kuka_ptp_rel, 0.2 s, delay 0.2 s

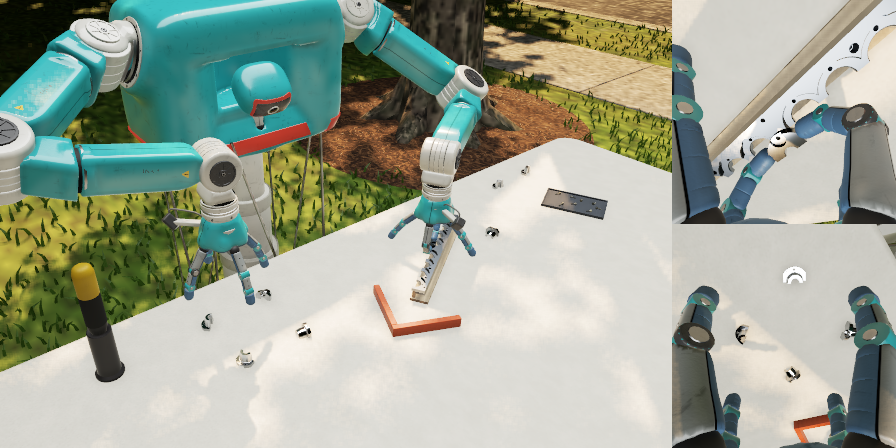R joints 63 61 -79 128 72 -79 -8, 331 -221 128, 0 0 -100, 0 100 0, 126, tips 0 -73 123, 72 0 123, 0 72 123, -72 0 123. L joints 38 47 -58 107 -124 86 1, 382 235 31, 0 0 -100, 50 -87 0, 27, tips 0 21 111, 89 0 115, 0 -20 111, -88 0 114. Torso joints 485. Base. Camera 1072 -571 734, -67 53 -53, 62 79 0

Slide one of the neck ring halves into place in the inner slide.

L: PTP_REL {A1 -0.53, A2 -0.49, A3 -0.59, A4 0.64, A5 -0.95, A6 -0.02, A7 1.02}
L: GRIP(12.6)
